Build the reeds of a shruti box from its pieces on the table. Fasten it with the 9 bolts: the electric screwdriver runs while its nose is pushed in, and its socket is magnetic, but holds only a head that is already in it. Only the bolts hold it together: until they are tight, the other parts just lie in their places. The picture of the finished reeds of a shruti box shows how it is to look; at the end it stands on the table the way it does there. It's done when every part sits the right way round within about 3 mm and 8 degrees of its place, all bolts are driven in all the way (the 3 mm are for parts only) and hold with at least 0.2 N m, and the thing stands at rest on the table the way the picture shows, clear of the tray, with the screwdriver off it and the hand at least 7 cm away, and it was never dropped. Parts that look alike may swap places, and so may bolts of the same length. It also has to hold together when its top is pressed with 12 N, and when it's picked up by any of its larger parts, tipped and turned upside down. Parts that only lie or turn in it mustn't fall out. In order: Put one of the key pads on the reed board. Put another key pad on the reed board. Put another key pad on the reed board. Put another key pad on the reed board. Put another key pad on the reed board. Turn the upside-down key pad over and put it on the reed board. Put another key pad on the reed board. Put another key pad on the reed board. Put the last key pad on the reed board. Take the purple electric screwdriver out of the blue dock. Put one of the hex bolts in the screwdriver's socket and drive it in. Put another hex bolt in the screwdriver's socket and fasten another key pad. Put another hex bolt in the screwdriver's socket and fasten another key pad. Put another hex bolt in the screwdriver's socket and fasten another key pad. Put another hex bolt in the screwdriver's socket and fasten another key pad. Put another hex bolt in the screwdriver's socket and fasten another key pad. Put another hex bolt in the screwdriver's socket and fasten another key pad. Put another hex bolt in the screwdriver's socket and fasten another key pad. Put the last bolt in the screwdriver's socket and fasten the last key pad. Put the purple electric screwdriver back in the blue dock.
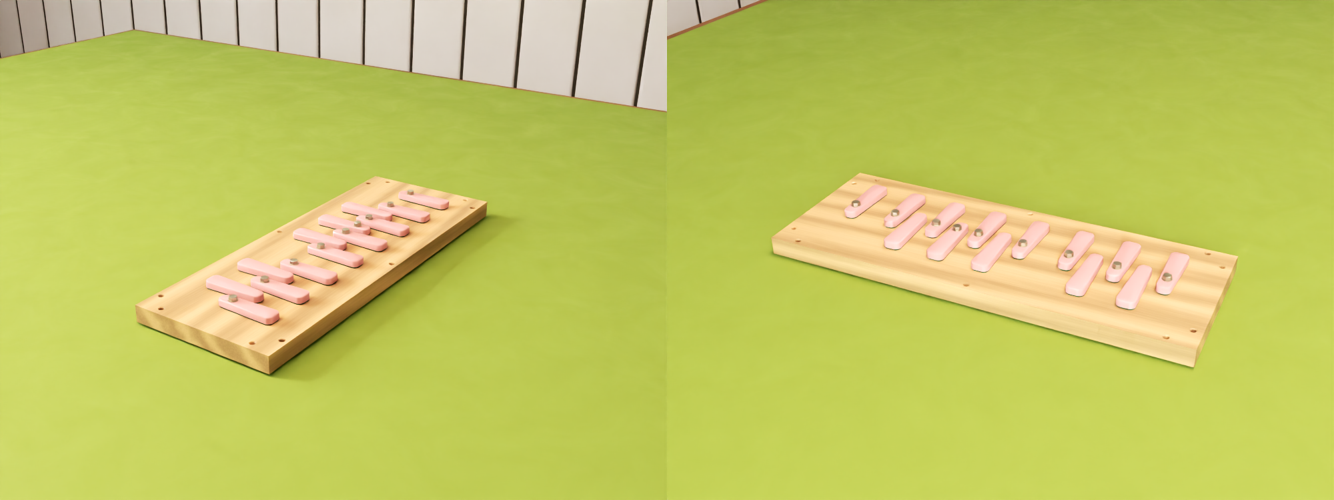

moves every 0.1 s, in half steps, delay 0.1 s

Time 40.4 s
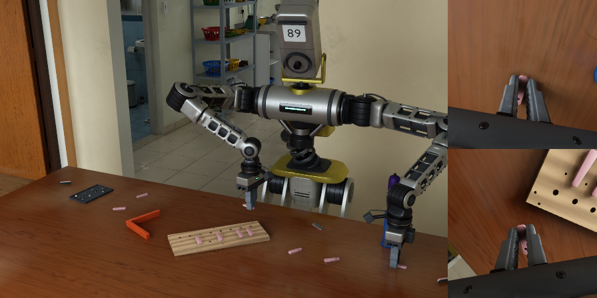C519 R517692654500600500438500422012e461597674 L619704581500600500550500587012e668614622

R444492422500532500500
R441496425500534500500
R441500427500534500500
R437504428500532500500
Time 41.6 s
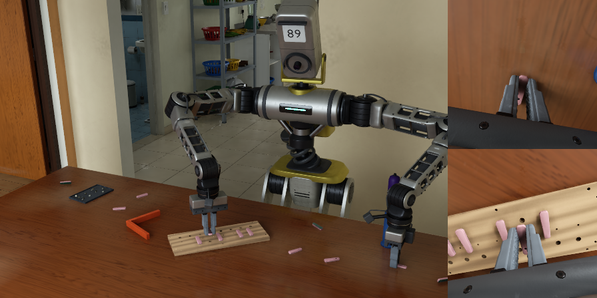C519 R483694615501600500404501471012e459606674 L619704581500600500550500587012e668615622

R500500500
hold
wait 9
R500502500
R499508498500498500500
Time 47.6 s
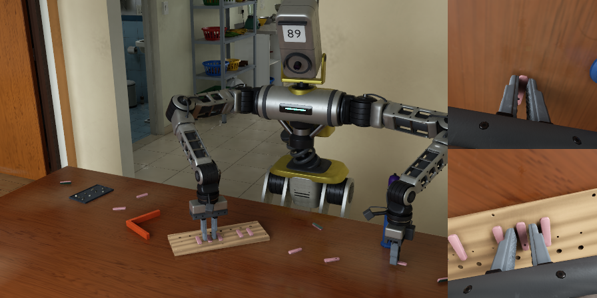C519 R483697615500600500405500469019e460608673 L619700581500600500551500586012e669614622

R453472525500526500500 L446468508500510500500
R433482537500536500517 L423476512500514500500
R423488543499540498500 L408482518500516500500
R418492549501544498500e460504567 L401486524500518500500e440488452
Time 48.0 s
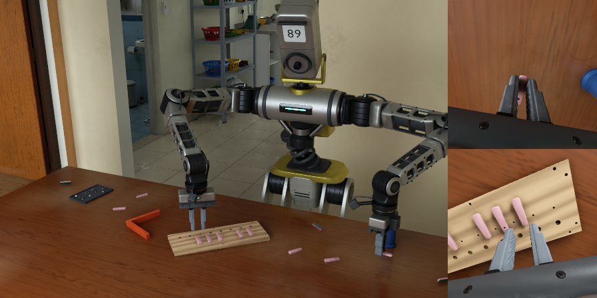C519 R472692621500600499401500489035e454604681 L606694583500600500558501582012e665613619

R416494551502546499500 L399488525500518500500
R417496553501546502500 L401488526500518500500
R417496555500546500500e472508567 L402490530500518500500
R418500559500546500500 L401492533500518500500
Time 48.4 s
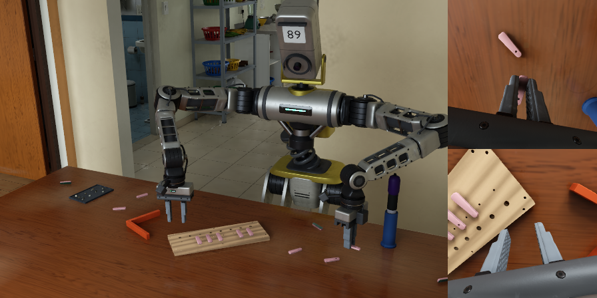C519 R454691632500600499403500523036e447605695 L585692588500600500568500573012e651611609

R417500560500546500500 L400492535500518500500e414494465
R419498561502544499500e484510564 L403496538500518500500
R420500565502546499500 L402500543501518502500e409498477
R423504568502546501500 L405502548502518499500
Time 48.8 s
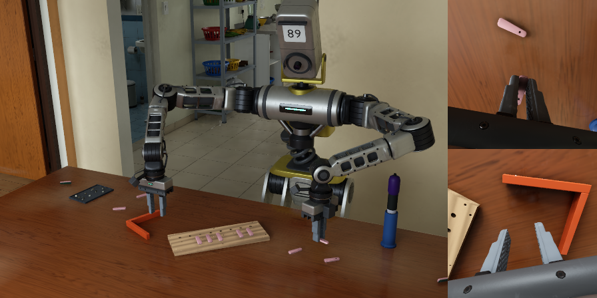C519 R437691645501600500416501554036e442606709 L564691596501600500577500563012e634610602

R424498566501544502500e494514562 L404496551500518500500
R427506569500544500500 L409504553500518500500
R428506571500546500500 L409502553501518502500e407504502
R432504570500546500500e501510549 L412502557501518502500
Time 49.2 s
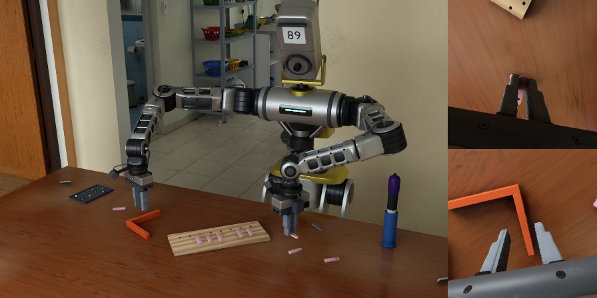C519 R421691660501600500439501579036e441610723 L543691607501600500585499552012e613612599

R435508573501546502500 L414506558500518500500
R435512575502544501500 L417508562500518500500
R439510572500544500500 L418506563499518502500
R450510561500536500500 L422510564501516502500
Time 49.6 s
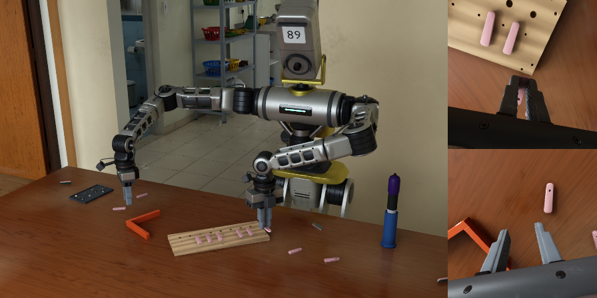C519 R407693676500600500468500595036e441612733 L525692620501600500591499541012e593614602

R464508545500526500500 L424512564500516500500
R482506526500516500500 L438510554500514500500
R492502510 L456508539501510502500
L477504521
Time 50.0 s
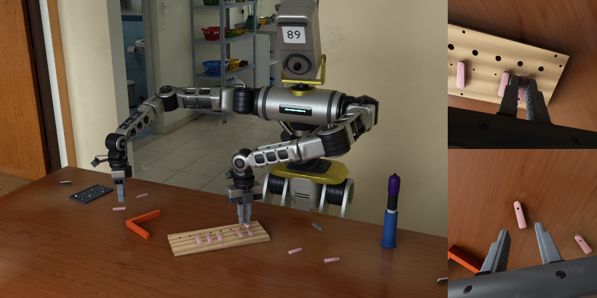C519 R401695684500600499485501599036e442613737 L511694633501600500595499531012e577617610

L490502509
hold
L500500500500502500500
hold
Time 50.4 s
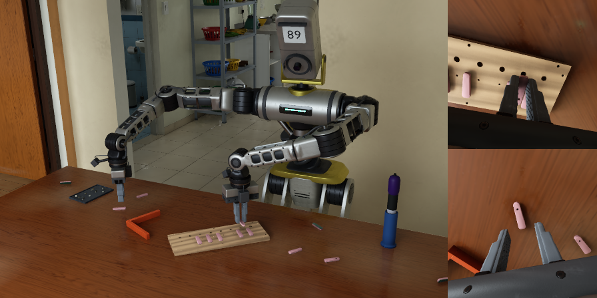C519 R401694684500600500485501599036e442613737 L509694635500600500596500530012e574618612

hold
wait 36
R500500500500500500497
R499510498 L500504500
R499524498500500500497 L500508500
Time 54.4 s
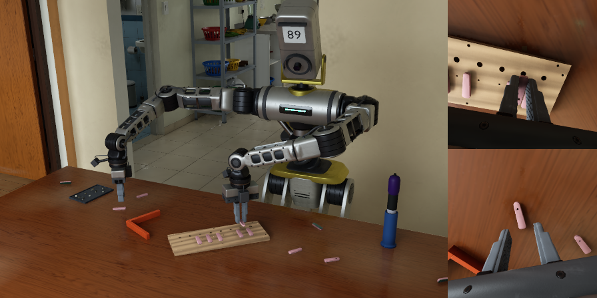C519 R401694684500600499485501599033e442613737 L509694635500600500596500529012e574618612

R501536496 L502516499
R499540496 L502520499501500502500
R499536498 L502520499
R500524500 L500518500
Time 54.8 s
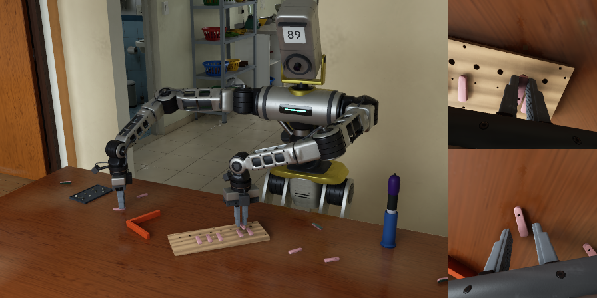C519 R401702683500600500485500599030e441615734 L509698635500600500596500529012e574620612

R501512502 L500514500
R500504500 L500510500
L500506500
hold
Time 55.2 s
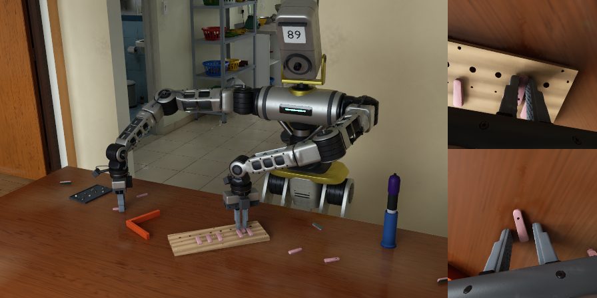C519 R401704683500600500485500599030e441616732 L509700635500600500596500529012e574622612

R500502500500500500497
hold
R500502500500500500497
hold
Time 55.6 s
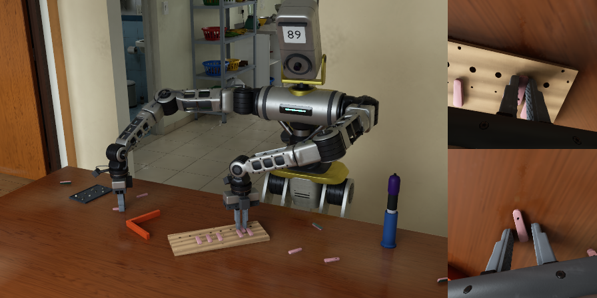C519 R401704683500600500485500599025e441616732 L509700635500600500596500529012e574622612

R499502498500500500497
hold
R499502498500500500497
hold
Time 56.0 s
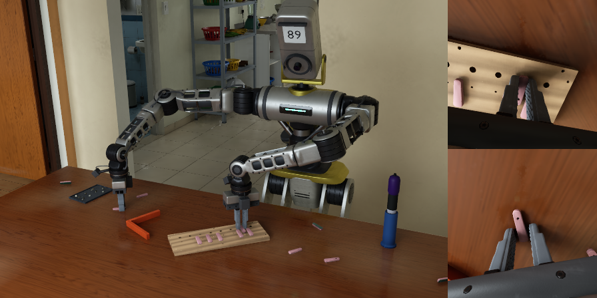C519 R401704683500600500485500599019e441616732 L509700635500600500596500529012e574622612

R500502500500500500497
hold
R500502500500500500497
hold
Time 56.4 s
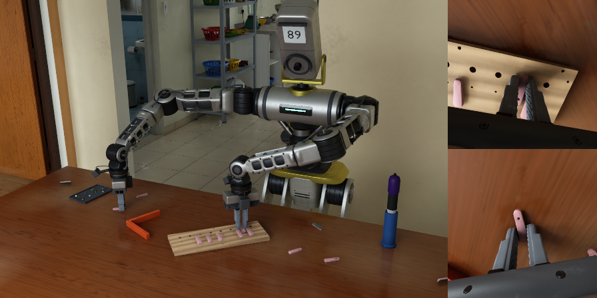C519 R401704683500600500485500599013e441616732 L509700635500600500596500529012e574622612

R500502500500500500497
hold
R500502500500500500497 L500502500500500500507
hold
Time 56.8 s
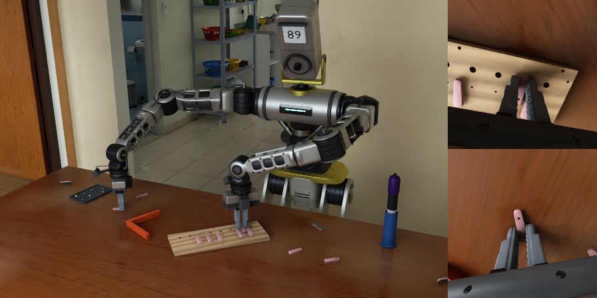C519 R401704683500600500485500599012e441616732 L509700635500600500596500529012e574622612

hold
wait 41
R500496500 L500498500
R500490500 L500490500
R503478497500498500500 L501478498
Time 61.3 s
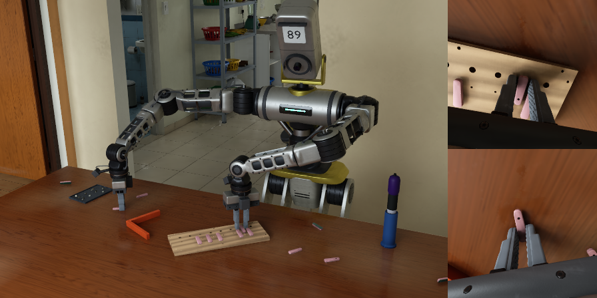C519 R401704683500600500485500599012e441616732 L509700635500600500596500529019e574622612

R507466494500496500500 L506466492500496500500
R518462481500486500500 L522466473500490500500
R535466460500474500500e498484494 L543472451500482500500
R550472441500462500500 L560482436500476500500
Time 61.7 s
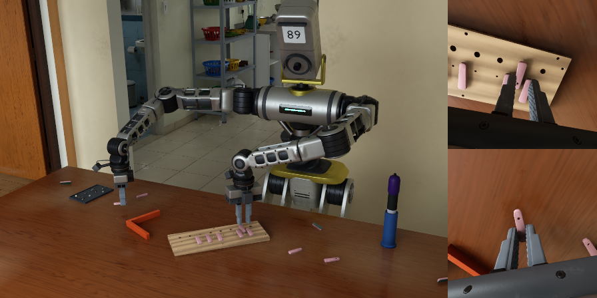C519 R403697680500600500478500598012e441614735 L512694631500600500594500534019e577618610

R562478432500454500500 L568488428500472500500
R568484430500450500500 L572494427499470498517
R570486429499450498500 L572494429499470498500
R573490433499450498500e499488457 L575496430500470500500
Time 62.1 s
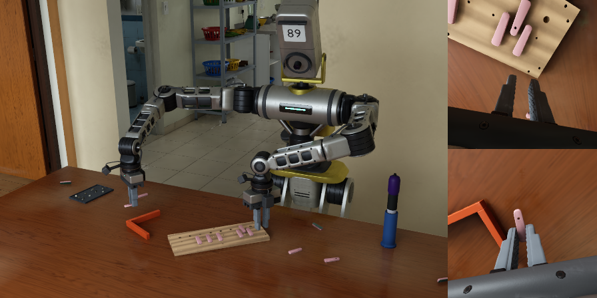C519 R417693666500600500447500585012e441612730 L526691616500600500585500553019e592614603

R574492435500450500500 L579498431500470500500
R576492436500450500500 L581500433500470500500
R579496438500450500500 L580500437502470499500
R579498440499450498500 L581498439499470498500
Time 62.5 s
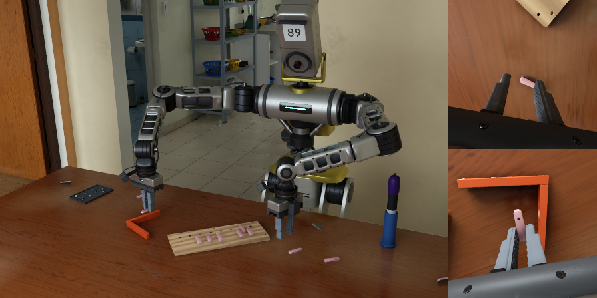C519 R433691652500600500419500559012e441610720 L543691601499600500571501570036e610613599

R582500441499450498500e509492440 L585498440499470498500
R583502445500452500500 L588498441500472500500
R581502447498452501500 L588500443500472500500
R582506449498450499500 L589502447500470500500e569492517
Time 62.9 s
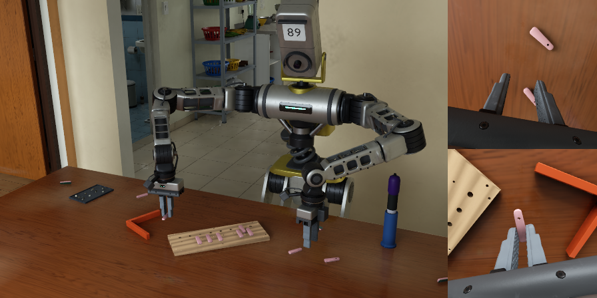C519 R450691640500600500404500526012e442608707 L562690588499600500554500584036e627612600

R580508450499450498500 L590502449499470498500
R580512452500452500500 L592500450499470498500
R579514456500452500500 L595502454500470500500
R568512467500460500500 L596500458500470500500
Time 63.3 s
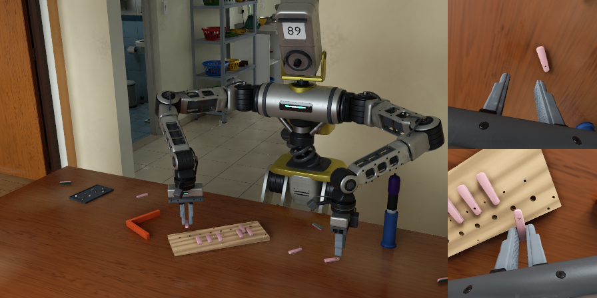C519 R467693629500600500401500490012e447609694 L581691578500600500534500594036e642611604

R548508477500472500500 L597502460500470500500
R525506487498484501500 L597502462500472500500
R511502495 L598504463499472498500
L599504467499470498500
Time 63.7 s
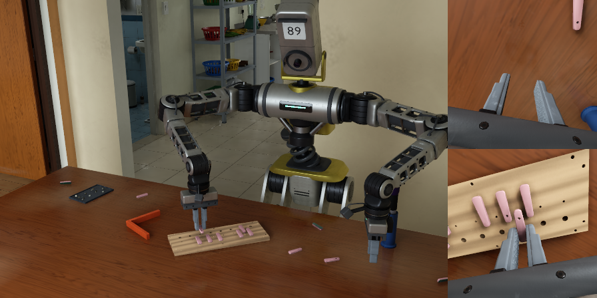C519 R476695625500600500404500471012e451611686 L602691569499600500513500599036e654612611

L599504469500470500500
R498500501 L600506473500470500500
L602508477500470500500
L600508479499472498500
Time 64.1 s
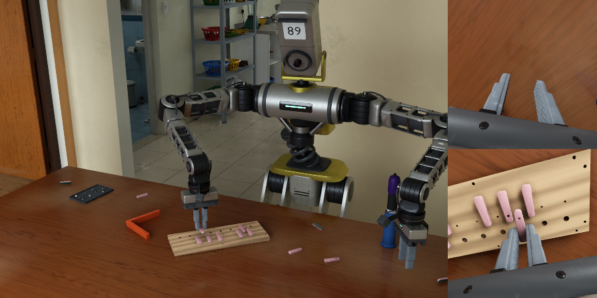C519 R476695625500600500404500471012e450611686 L623692563500600500491500600036e663612617

L596508480499472498500
L581508485500476500500
L558506491500482500500
L534504497500490500500
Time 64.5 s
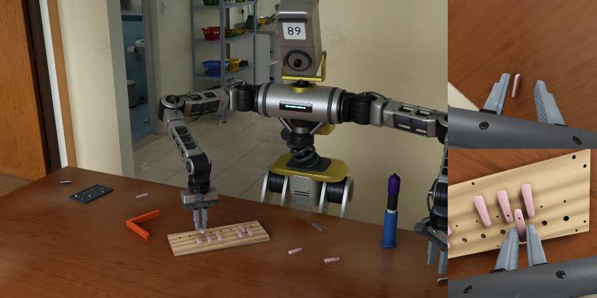C519 R476695625500600500404500472012e450611686 L642694559500600500472500596036e667613621

L514500498
hold
hold
hold
hold
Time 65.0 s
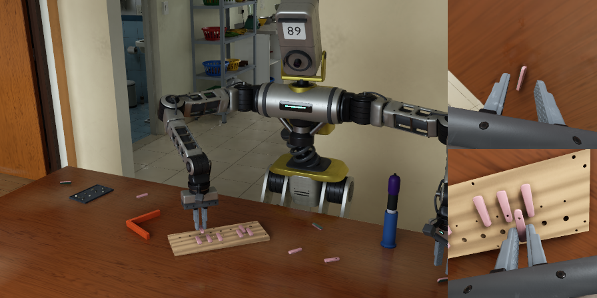C519 R476695625500600500404500472012e450611686 L645694559500600500470500595036e668614622

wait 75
L500502500500500500497
R500504500500498500500 L502508499
R500510500 L503520497500500500497
R500514500502496499500 L503530495500502500500
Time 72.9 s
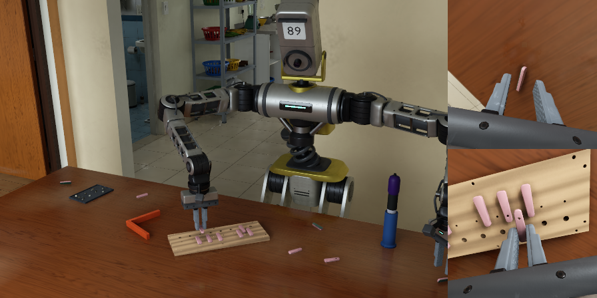C519 R476695625500600499404500471012e450611686 L645695559500600500470500595033e668614622

R501518502 L501534498500502500497
R501518502500498500500 L501528498
R501518502 L501518498
R500514500 L502508493
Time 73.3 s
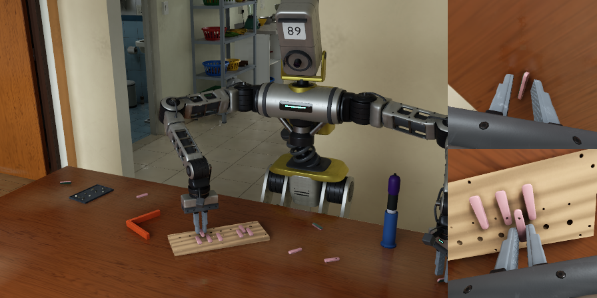C519 R476698625500600500405500469012e451613685 L646701558500600500471500596027e666616620

R500510500 L504504491
R500506500 L503500487
R500502500500498500507 L503498487500500500509
L500494494
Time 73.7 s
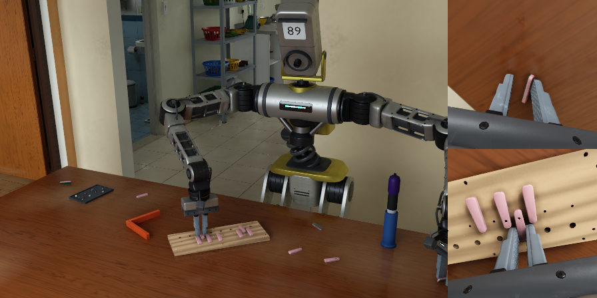C519 R476700625500600500405500469012e451614685 L646702556500600500471500596027e665616619

L499490502
R500502500 L498486509
L497484513
hold
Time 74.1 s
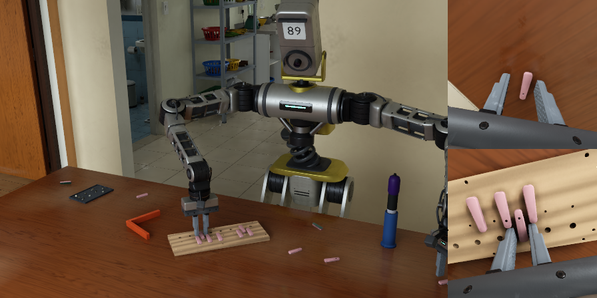C519 R476700625500600500405500468019e451614685 L646700556500600500471500596036e665616619

L499496502
hold
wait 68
L500500500500500500497
R500496500 L500504500
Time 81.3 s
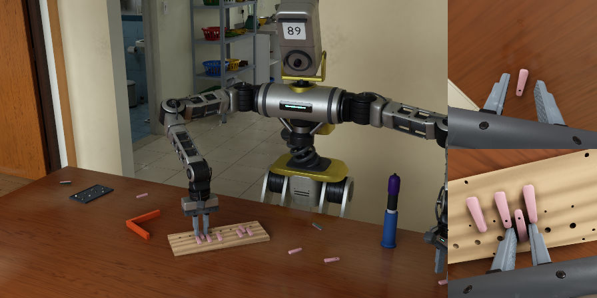C519 R476700625500600500405500468019e451614685 L646699557500600500470500596036e666615620

R500488500 L498512501500498500500
R496476501500502500500 L498518501500498500497
R491466506500506500500 L498522501500498500500
R475466523500512500500 L500520500
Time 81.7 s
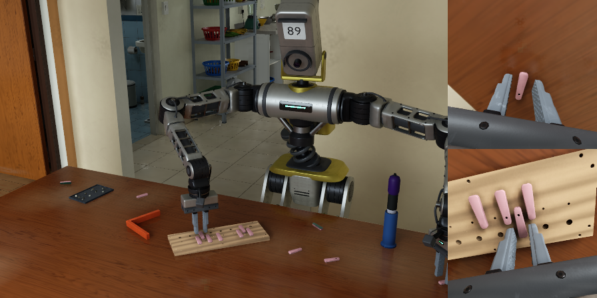C519 R475697625500600500405500469019e451613685 L645702557500600500470500595030e666616620

R455472541500520500517 L500514500
R440482555500528500500
R434490563499530498500 L500502500500500500497
R431494568500532500500 L500502500
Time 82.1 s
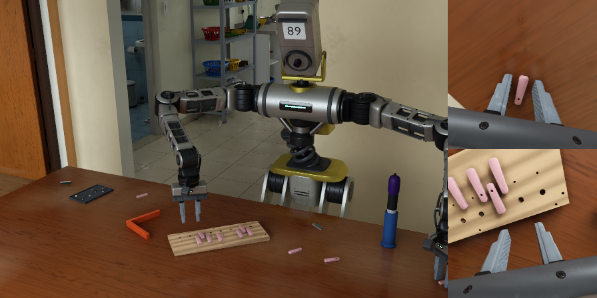C519 R466692635500600500401500485036e446609696 L645704557500600500469500595027e665617619

R432496572502534499500e480492580 L500500500500500500497
R435496573502534499500 L500500500
R437498573500532500500 L500500500499500498497
R437500575500532500500
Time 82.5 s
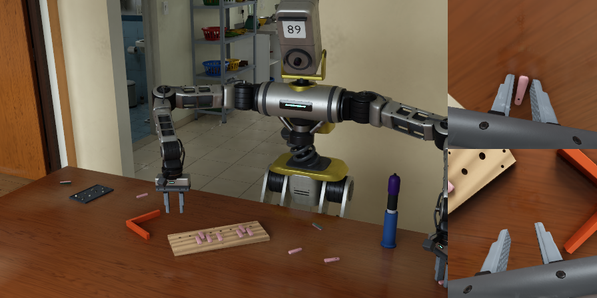C519 R451691650501600500400501510036e441608714 L645704557500600500469500595021e664616619

R440498576500532500500 L500500500500500500497
R443498580502534501500
R445500581502534501500 L500500500500500500497
R448504584500532500500
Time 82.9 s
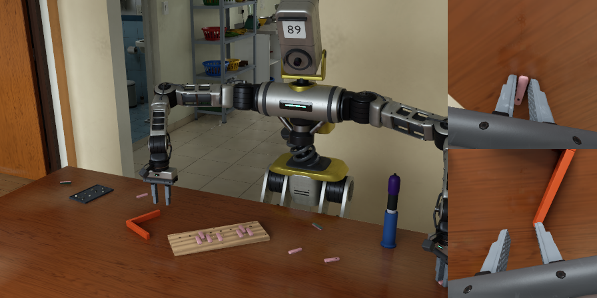C519 R439690667500600500406500534036e441609732 L645704557500600500469500595015e664616619

R450506586500532500500 L500500500500500500497
R453506587500532500500
R452504585500534500500e525516570 L500500500500500500497
R454506585502534499500
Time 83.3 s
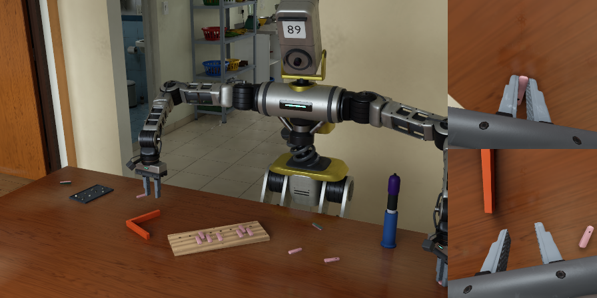C519 R429691685500600499417501555036e445611749 L645704557500600500469500595013e664616619

R459508586502532499500 L500500500500500500497
R463508586501532502500e532512558
R465512586501532502500 Le499496498
R473510569500526500500
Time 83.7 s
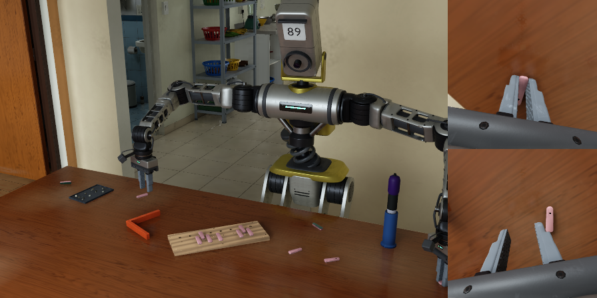C519 R420693704500600500433500574036e451614762 L645704557500600500469500595012e665617619

R482506548500518500500
R490504525
R496502509
R500502500502500499500
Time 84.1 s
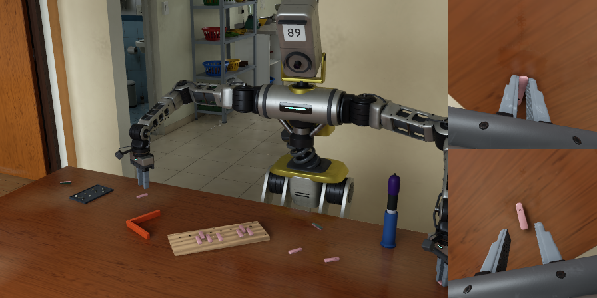C519 R417694712500600499441501581036e456615768 L645704557500600500469500595012e665617619

R500500500
hold
hold
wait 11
R500508500500500500497 L500496500
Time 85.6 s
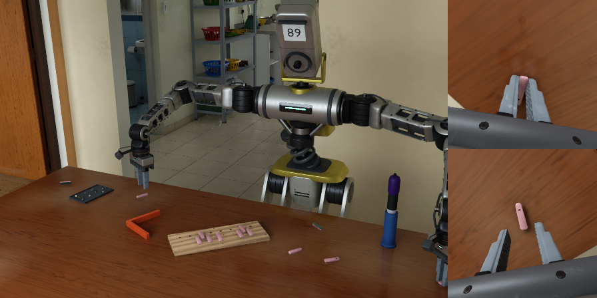C519 R417694712500600500441500581036e455615768 L645704557500600500469500595012e665617619

R500520500 L502488499
R501534502500502500496 L498476501
R501540502 L490466503500502500500
R502538501 L471462506500508500500
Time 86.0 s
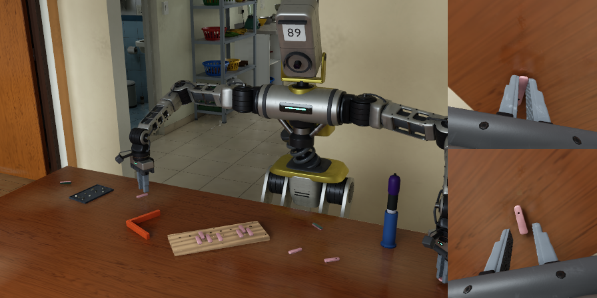C519 R417700713500600500442500582030e454614766 L645701557500600500469500595012e665616619

R502526499 L445468511500516500500
R500514500 L424476516500524500500
L411484522500528500500
R500502500500500500497 L403488526500528500500
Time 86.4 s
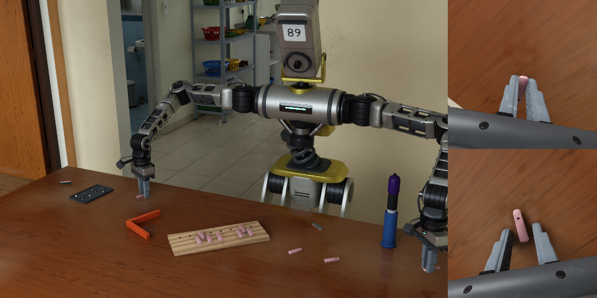C519 R417704713500600500442500582030e453614764 L632694560500600500483500598012e666614619

L402490528500530500500
R500502500500500500497 L403490532500530500500e470492475
Re501502502 L402492535502530501500
R500502500500500500497 L402494537502528501500e461494471
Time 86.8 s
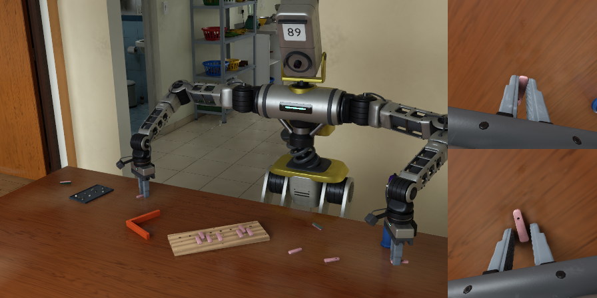C519 R417704713500600500442500582024e453614764 L612692567500600500504500600012e661613615

L405496538500528500500
R500502500500500500497 L407492539498530501500
L408496543500530500500
R500502500500500500497 L409496545500530500500
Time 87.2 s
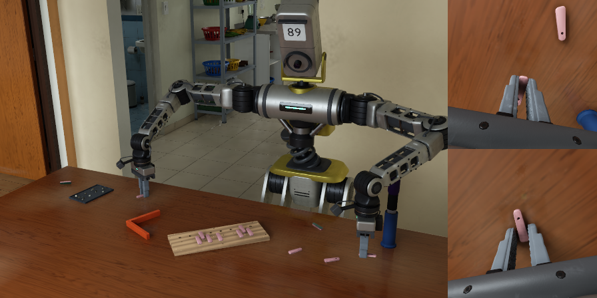C519 R417704713500600500442500582018e453614764 L592691575500600500526500597012e652612609

L410496549501530502500
R499502502500500500497 L413498552502528501500e439496475
Re502506501 L413498554502528499500
R500502500500500500497 L413498554500530500500
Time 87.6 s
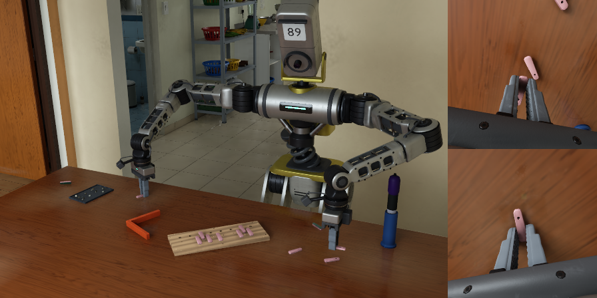C519 R417704713500600500442500582013e453614764 L572691586500600500546500589012e640612604

L417498555500530500500
L418500557501528502500
L421502560501528502500e425500489
L422504564500530500500
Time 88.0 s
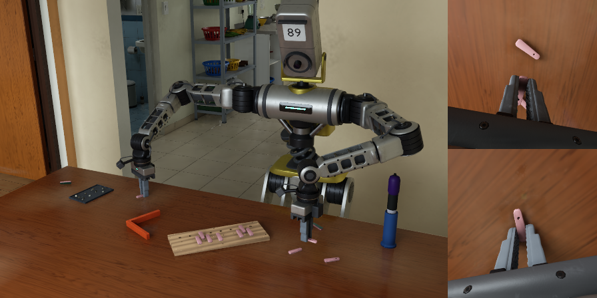C519 R417704713500600500442500582012e453615764 L555690598500600500564500577012e625613600

L424504566500530500500
L425504568501530502500
L425504570501530502500
L428506571500532500500
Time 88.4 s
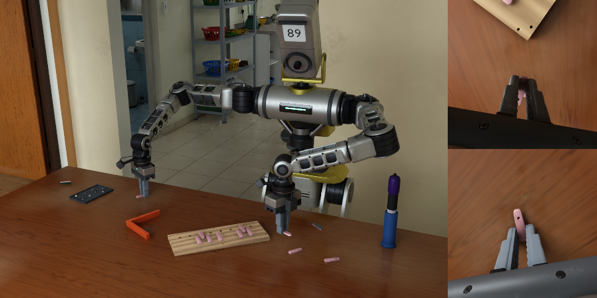C519 R417704713500600500442500582012e453615765 L538691612500600500580500560012e608614599

L431508574500532500500
L433508576500532500500
L435508575499530502500
L447508564499526502500
